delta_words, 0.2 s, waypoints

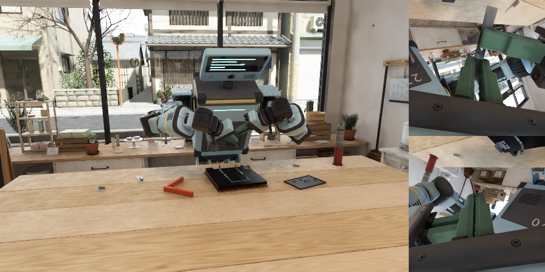R 121 251 1088, 62 51 59, -78 50 39, 0. L 133 224 1113, -77 50 39, -63 -50 -60, 8. Base. Camera 1201, 0 21 98, 100 1 0

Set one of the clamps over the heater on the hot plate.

R away 1 tipaway 0 open 14 L near 1 tipaway 0 close 8
